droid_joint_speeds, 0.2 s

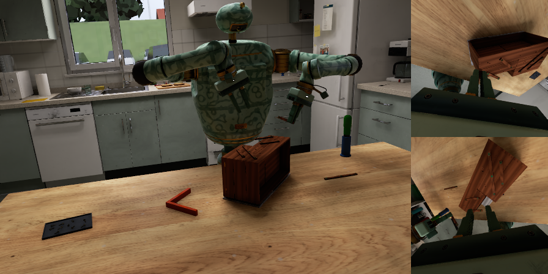R joints 99 39 -80 106 -106 95 39, 465 -87 320, 1 39 -92, -1 -92 -39, 28. L joints 88 56 -84 126 -110 82 -109, 392 138 230, 0 -40 -92, 44 -82 36, 6. Torso joints 326. Base. Camera 1523 -427 538, -94 17 -28, 20 98 -7

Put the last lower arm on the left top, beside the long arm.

[-0.16, 0.23, 0.58, 0.35, 0.45, -0.32, 0.27, 0.75, 0.31, -0.27, 0.17, -0.29, 0.57, -0.12, -0.47, 1.00, -0.009, 0.000, 0.000, 0.00]
